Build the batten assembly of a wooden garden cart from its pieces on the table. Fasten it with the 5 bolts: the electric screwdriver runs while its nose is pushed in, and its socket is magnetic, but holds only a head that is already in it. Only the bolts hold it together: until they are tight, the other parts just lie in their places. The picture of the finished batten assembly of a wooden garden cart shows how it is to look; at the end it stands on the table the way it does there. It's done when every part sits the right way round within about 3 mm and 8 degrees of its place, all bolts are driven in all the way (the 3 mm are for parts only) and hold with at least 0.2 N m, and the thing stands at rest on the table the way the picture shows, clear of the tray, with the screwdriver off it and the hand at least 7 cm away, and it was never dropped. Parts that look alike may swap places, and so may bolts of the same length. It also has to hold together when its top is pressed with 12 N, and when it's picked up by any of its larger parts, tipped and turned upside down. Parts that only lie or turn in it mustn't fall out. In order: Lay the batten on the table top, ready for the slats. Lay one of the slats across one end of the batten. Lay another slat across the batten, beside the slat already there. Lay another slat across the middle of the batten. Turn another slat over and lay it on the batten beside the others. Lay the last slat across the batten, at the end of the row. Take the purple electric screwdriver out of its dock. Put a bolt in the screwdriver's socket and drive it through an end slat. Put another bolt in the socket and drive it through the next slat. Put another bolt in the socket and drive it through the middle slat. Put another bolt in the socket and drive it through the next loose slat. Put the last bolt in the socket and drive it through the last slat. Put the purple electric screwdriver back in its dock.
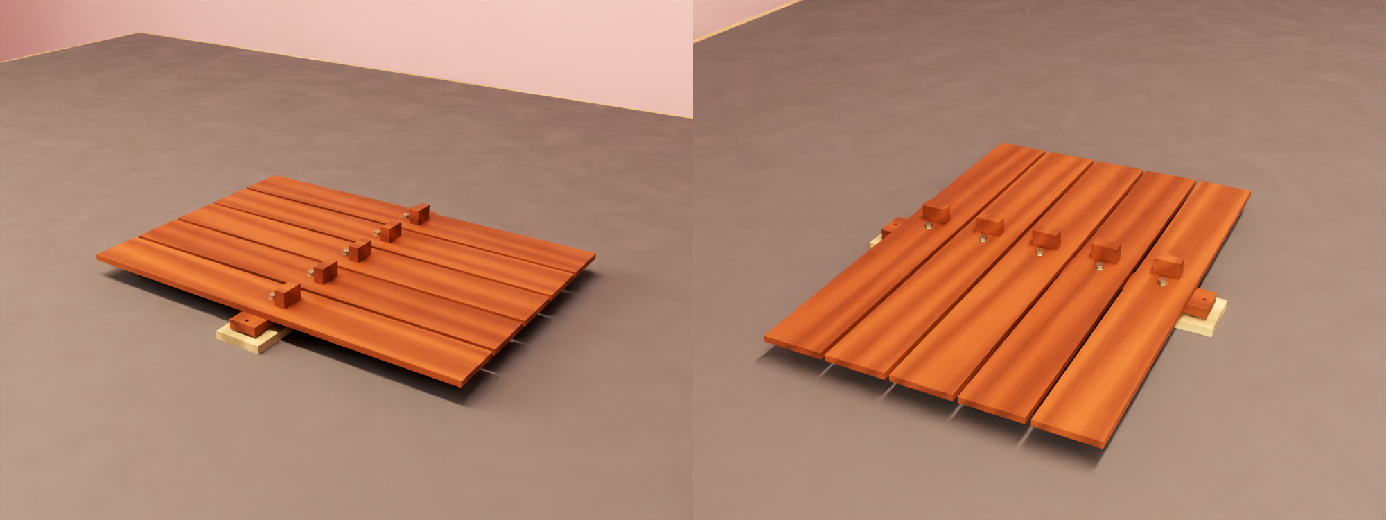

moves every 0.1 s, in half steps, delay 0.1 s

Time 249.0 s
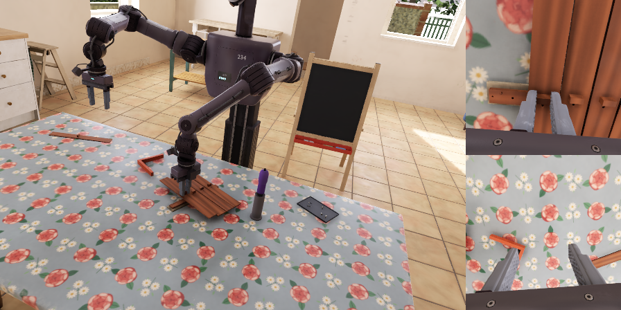C527 R379619556500600500407500536063e390541629 L472686516501600500568499573017e528566522

L505512503e503522499
Re499492493
L504504502e502518501
hold
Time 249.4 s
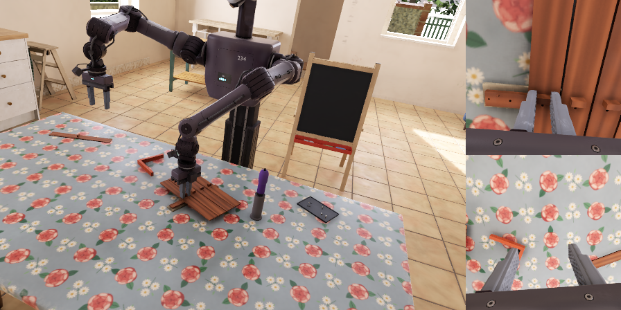C527 R379619556500600500407500536063e390540628 L472688516501600500568499573017e529569522

hold
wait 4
L504504502500500500514
L504502502
Le503512499
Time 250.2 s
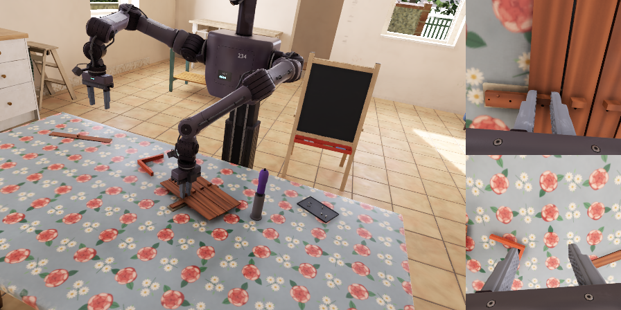C527 R379619556500600500407500536063e390540628 L472688516501600500568499573017e530569522

Re500500496
L504500502
hold
hold
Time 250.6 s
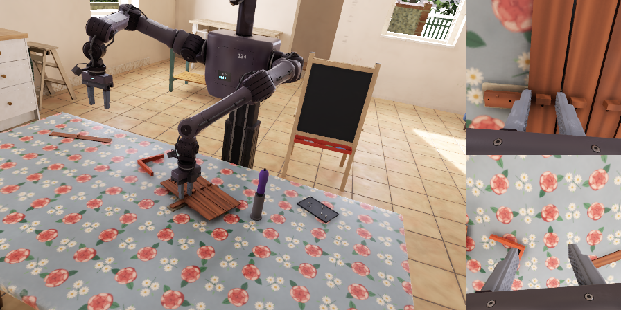C527 R379619556500600500407500536063e389541628 L472688516501600500568499573031e530570521

hold
hold
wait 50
R504498502500500500503
R498500504 L502494501
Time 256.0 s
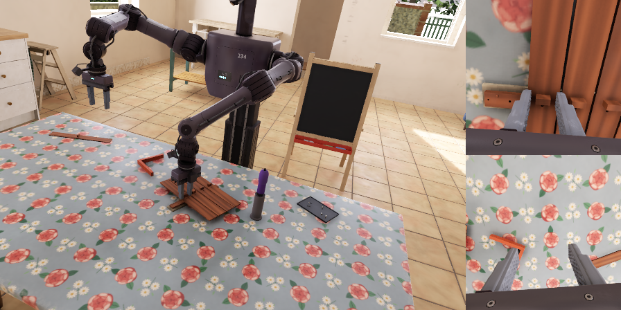C527 R379619556500600500407500536063e389541628 L472688516501600500568499573031e530570521

R489504508500504500497 L502486501
R475514514500510500500 L504474500
R460522518500516500490 L505462498
R445532524500520500500 L510456485500498500500
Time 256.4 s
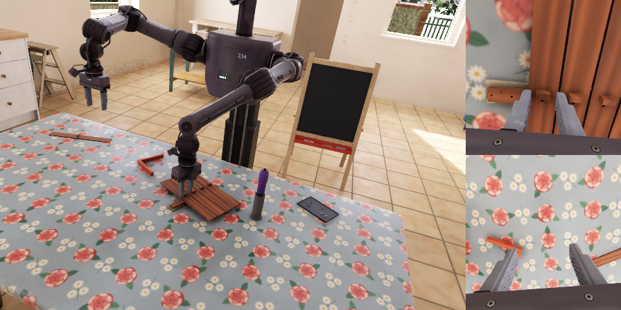C527 R372623559501600501410501543056e389543629 L473683515501600500568500573031e532566520

R435542530499524502497 L518456469500494500500
R431546535499528502500e492532503 L531466453500488500500
R432540537500528500496 L543478437500484500500
R435540541499528502500e493530501 L552486428500484500500e547510481
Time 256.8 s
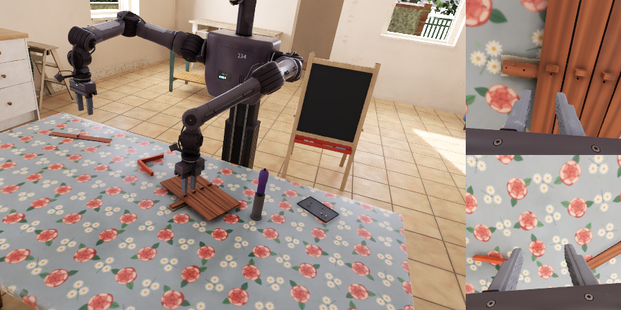C527 R355634567501600500422501563049e387549631 L480675503501600500560500580031e539561517

R435542544499530502496 L557490423500482500500
R441546551500530500500e496530500 L561496428500480500500
R444546553499530502496 L561498432500482500500
R450548555501530503500e497530501 L562498435500482500500
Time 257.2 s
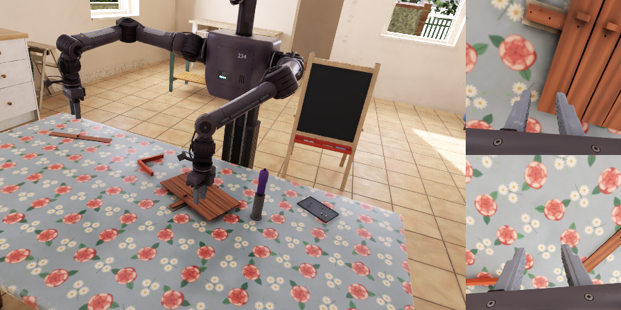C527 R341645578501600500439501579041e386556633 L493674487501600500548499588031e549563514

R455546558501530503497 L566498439500480500500e539520493
R462544562499530502500 L572498442500480500500
R469544565500530500500 L575496448500480500500
R473546571500530500500 L579494455498480499500
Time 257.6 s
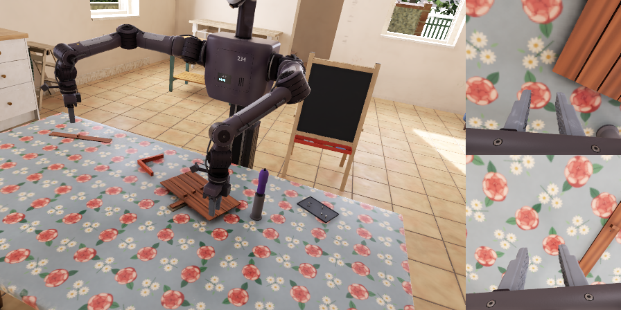C527 R332656591501600500459500591038e386563636 L509674474501600501534499594031e560565513

R477548576499530502500 L584496462500480500500
R484546577499528502500 L589494466500480500500
R488544577500528500503 L591494470500480500500
R489544580500528500500 L592494473500480500500
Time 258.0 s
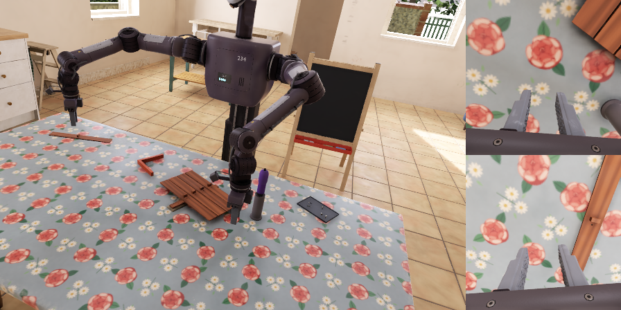C527 R328667609501600500481501598038e387567642 L529673466501600501519499598031e572564513

R491544580501528503500 L592492477500482500500e559512507
R493540575501526503496e503506508 L595492485500482500500
R496532565500522500500 L597494491500480500500e556504513
R497520546500516500500e499494493 L588494491498482499500
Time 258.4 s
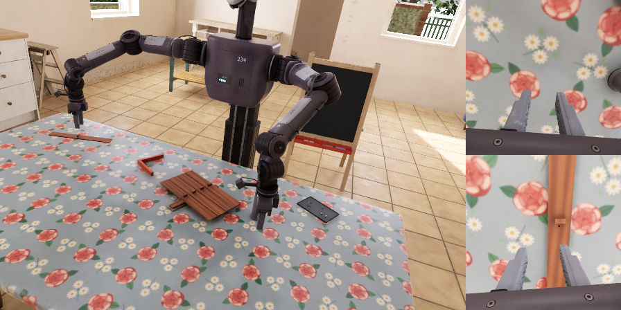C527 R326676624501600500499500600039e388569646 L550672463501600501504499600031e586564515

R502514532500510500506 L581498496500486500500
R500502513499504502500 L556492495500490500500
L538498499500492500500
L519498498
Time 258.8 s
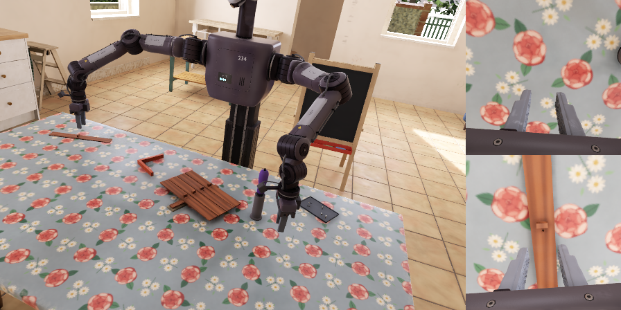C527 R325677627500600500502500600037e388569647 L561671462500600500497500600031e594564518

R503498499500500500500 L509498500
hold
hold
hold
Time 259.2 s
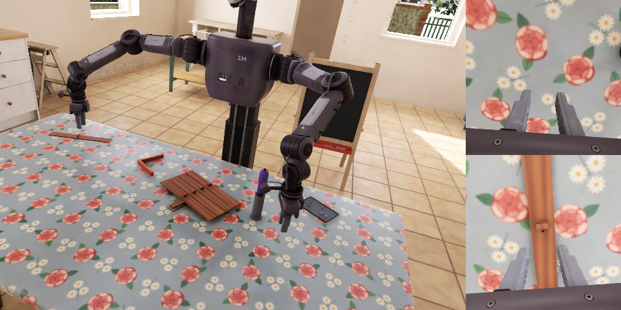C527 R325677627500600500502500600037e388569646 L561671462500600500497500600031e595563518

hold
hold
hold
L502500501
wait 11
R499500502
R494508504
R487522503
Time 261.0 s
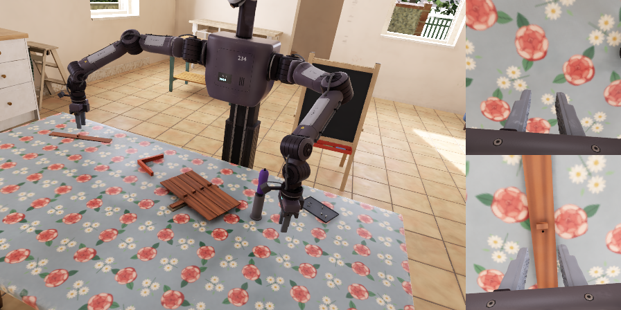C527 R324678627500600500502500600037e387569644 L561671462500600500497500600031e595564518

R479536501500502500500
R479542501e494538450
R488542501
R496532503e503538477
